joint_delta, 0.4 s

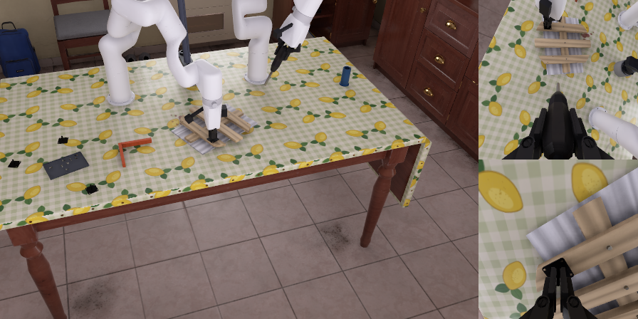R joints 42 26 -7 111 5 43 126, 505 -20 823, 0 0 -100, -100 9 0, 5. L joints 0 -22 -8 125 19 85 -78, 400 299 1079, -8 -38 -92, -92 -33 22, 31. Camera 1942 -414 1961, -72 25 -65, 31 95 3

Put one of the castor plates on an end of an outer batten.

R499501501503500497495515 L500499500499500501499469
